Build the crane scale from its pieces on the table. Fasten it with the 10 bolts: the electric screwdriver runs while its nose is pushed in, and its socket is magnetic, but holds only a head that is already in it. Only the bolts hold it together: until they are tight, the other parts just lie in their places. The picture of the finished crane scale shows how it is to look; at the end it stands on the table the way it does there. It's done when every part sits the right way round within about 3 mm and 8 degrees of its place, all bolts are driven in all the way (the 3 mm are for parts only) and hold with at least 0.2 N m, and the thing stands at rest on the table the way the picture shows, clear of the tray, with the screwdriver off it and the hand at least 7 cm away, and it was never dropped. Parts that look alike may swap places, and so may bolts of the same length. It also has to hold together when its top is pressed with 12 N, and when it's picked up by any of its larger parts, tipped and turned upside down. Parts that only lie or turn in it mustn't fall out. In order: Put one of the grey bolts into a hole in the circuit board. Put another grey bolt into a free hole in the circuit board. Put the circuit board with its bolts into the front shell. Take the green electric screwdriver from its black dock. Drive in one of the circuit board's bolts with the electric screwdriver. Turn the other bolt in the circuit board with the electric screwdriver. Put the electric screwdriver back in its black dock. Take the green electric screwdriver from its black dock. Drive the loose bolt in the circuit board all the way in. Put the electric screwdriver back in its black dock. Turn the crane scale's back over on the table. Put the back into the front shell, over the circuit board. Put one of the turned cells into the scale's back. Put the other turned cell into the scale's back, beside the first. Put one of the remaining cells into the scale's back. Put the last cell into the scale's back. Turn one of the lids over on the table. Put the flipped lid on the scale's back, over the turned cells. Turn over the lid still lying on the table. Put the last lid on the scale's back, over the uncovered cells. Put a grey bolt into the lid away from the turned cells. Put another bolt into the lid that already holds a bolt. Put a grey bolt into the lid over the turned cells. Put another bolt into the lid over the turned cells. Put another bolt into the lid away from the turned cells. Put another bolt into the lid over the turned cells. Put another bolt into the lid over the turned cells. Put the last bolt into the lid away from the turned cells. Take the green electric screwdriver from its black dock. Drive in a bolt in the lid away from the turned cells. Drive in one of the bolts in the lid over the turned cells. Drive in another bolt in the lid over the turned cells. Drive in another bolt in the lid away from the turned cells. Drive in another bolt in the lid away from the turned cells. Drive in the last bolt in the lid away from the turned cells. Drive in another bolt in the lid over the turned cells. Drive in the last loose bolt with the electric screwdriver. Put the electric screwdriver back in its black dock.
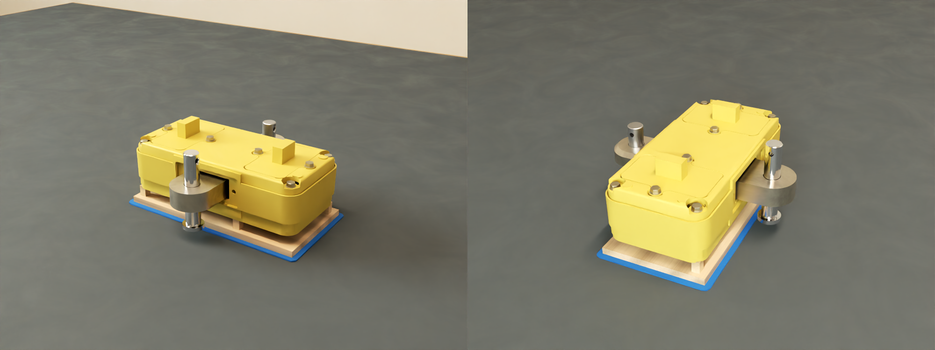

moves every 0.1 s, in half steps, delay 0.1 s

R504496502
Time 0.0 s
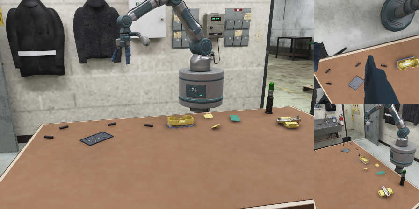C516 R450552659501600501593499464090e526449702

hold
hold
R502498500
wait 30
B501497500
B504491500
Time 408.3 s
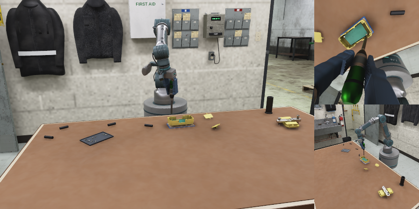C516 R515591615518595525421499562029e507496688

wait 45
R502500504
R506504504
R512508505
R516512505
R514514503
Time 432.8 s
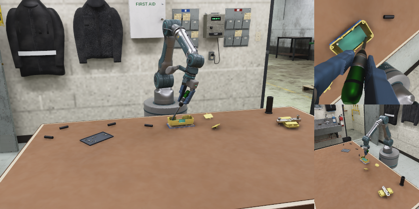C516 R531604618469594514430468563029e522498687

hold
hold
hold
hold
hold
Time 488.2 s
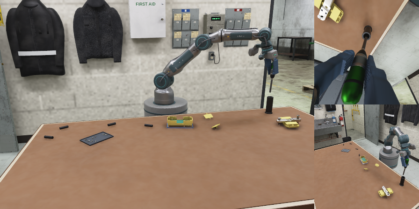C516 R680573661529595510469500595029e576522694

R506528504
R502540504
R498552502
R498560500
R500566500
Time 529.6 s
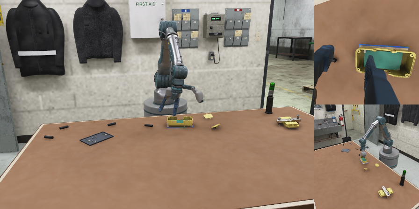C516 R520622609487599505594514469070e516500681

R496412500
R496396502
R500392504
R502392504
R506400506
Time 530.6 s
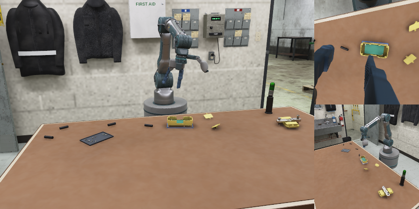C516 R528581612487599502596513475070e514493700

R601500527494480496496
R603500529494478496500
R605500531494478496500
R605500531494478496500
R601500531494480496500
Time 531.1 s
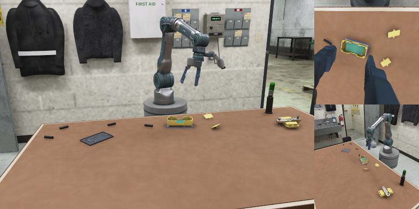C516 R555580619489599495599511493066e519492704

R598500533494480496500
R600500535494478496496
R602498535494478494500
R604496535494478494495
R606496535494478496500
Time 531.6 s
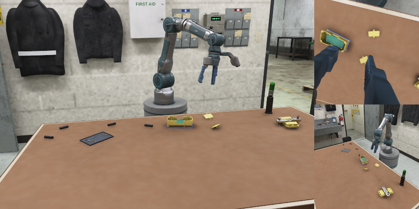C516 R581581627493599487599509512062e525493705

R608496536494480496500
R608498536494480494500
R606500535494478494500
R604502533494478492500
R607504531496478492500
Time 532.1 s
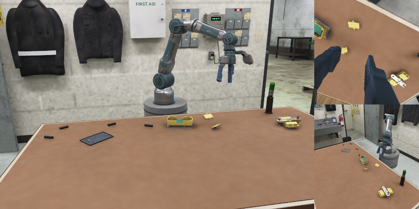C516 R609580636499598481595507530057e536496704

R606502533496478492500
R606500535496478494500
R604498539496480494500
R604500539496480492500
R602502535496478492500
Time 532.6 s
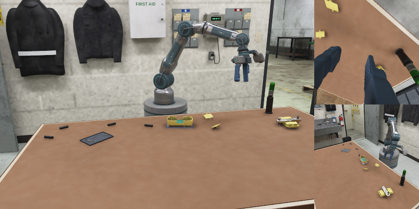C516 R637581645507597479588504547057e549501703

R601502531496478492500
R601498529494478492500
R603494531494478492500
R606494535496478494500
R602498533496480494500
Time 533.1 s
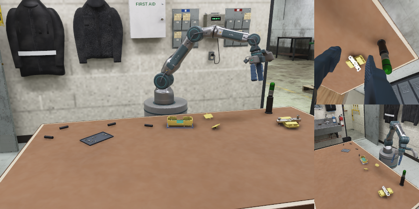C516 R664581653517596477577501564057e564509703

R591502529496482494500
R571504524496486494500
R545504514498490496500
R524504507498494496500
hold
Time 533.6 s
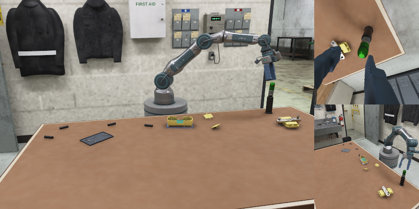C516 R685582660523595478567501574057e579521703

hold
hold
hold
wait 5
R500500502
R500508502
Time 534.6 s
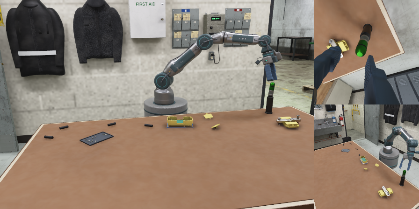C516 R686583660525594477566500575057e579522703

R500520500
R500538500
R502554498
R502560500
R500554502
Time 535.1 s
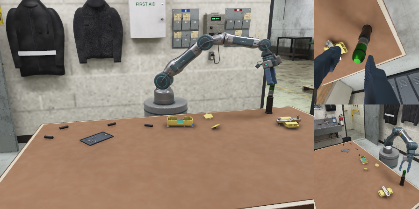C516 R687591660525594478566500575057e580523703

R498548504
R496544502500500500488
R496534500
R496522498500500500480
R494510498
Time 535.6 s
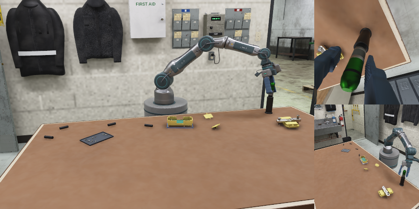C516 R687604660524594478567501575056e582524702

R494504496
hold
hold
R498496502500500500462
hold
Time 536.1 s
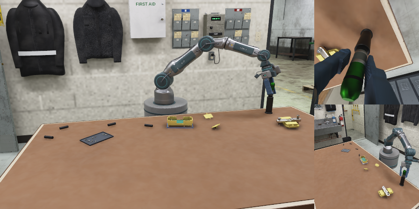C516 R686606659524594478567501575037e581525702

hold
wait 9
R498496504
R498494504
R498488504
R498476504
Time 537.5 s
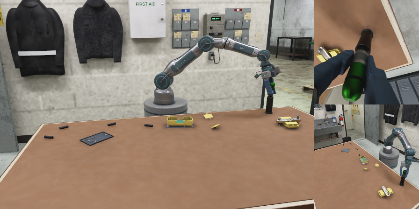C516 R686606659524594477566501575030e581524702

R498462504
R496450504
R496440502
R498428502
R498418502
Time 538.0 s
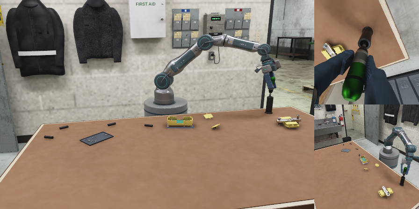C516 R686595659524594478566500575030e580522702

R498414502
R496416500
R496434500
R496456500
R498480500
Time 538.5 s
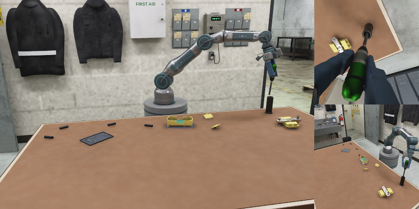C516 R686576659524594478567500575030e579522702

hold
hold
hold
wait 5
R492496500
R480498495500504500500
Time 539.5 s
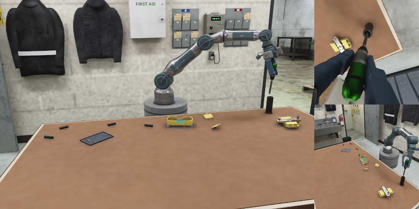C516 R686575659524594478567500575030e579522702

R460498490500510500500
R435500483498516500500
R413502478498522500500
R399504473498524500500
R395506471498526500500
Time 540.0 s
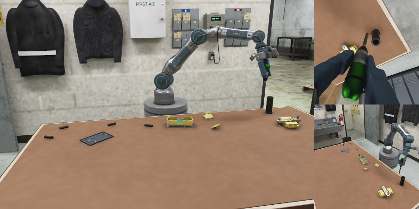C516 R671576654522594474576501565030e569513703

R391508470498528502500
R391508472498528502500
R393506471498526502500
R395504469498526502500
R395506469498528502500
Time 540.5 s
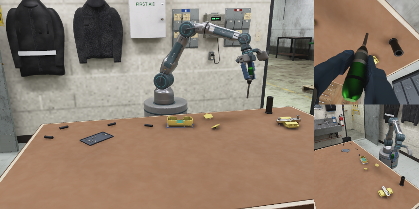C516 R644579646515593468589501546030e550501706

R395508471498528502500
R395508469496528502500
R395506469498526502500
R395504473498526502500
R395502473498526502500
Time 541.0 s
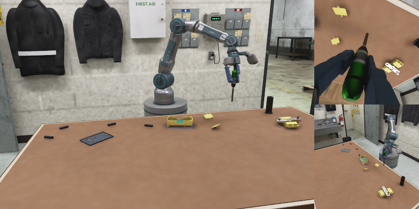C516 R617582637507593464597502523030e536495709

R395500471498526502500
R395502471498526502500
R395504473498526502500
R395504475498526502500
R391504474498524500500
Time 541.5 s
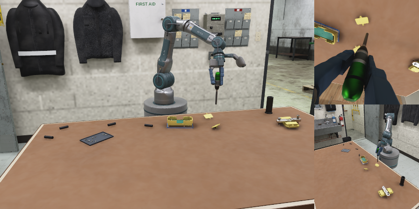C516 R589583629498592462600502499030e523492712

R389504472498524500500
R389504470498524502500
R391506468498524502500
R391508468496524502500
R389508470496526502500
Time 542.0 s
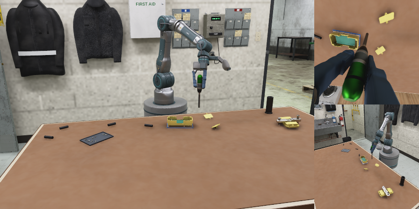C516 R561586621491592462598501478030e515490716

R393502471498526502500
R395500469498524502500
R398500467498524502500
R399504469498524502500
R409510475498520502500
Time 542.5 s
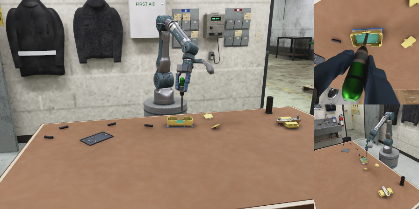C516 R534588613483591464590500457030e512490717

R429514482498516502500
R455512488498510502500
R476506493
R490500497500502500500
hold
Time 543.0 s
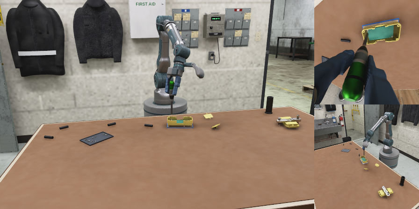C516 R520592608479591465585500448030e511490714

hold
hold
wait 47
R500500502
R500504502
R500506502
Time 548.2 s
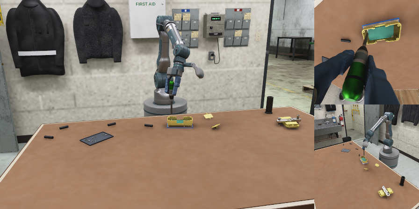C516 R520592608479591465585500447030e511490714

R500506504
R498506504
R498508502
R498508502
R500508504
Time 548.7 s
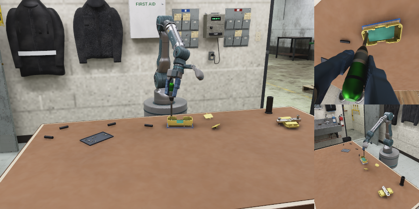C516 R520594608479591465585500448030e512490712

R498506504
R498506504
R498506502
R500506502
R500504502
